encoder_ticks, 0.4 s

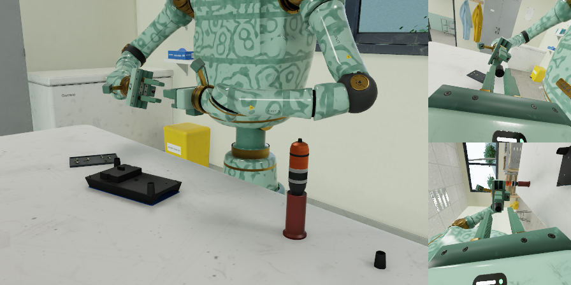R joints 27 52 -60 112 -42 44 -45, 326 -49 238, 0 100 0, 26 0 -96, 34. L joints 17 41 -46 113 139 -47 -78, 324 15 242, 0 -100 -1, -100 0 0, 19. Torso joints 388. Base. Camera 967 913 395, -64 -72 -25, -75 66 0
2358,2635,1360,3322,1574,2543,1537,34,2241,2514,1522,3332,3626,1513,1162,19,388,0,0,2048

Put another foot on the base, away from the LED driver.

2364,2601,1349,3322,1568,2516,1553,34,2241,2514,1522,3332,3626,1512,1161,0,388,0,0,2048
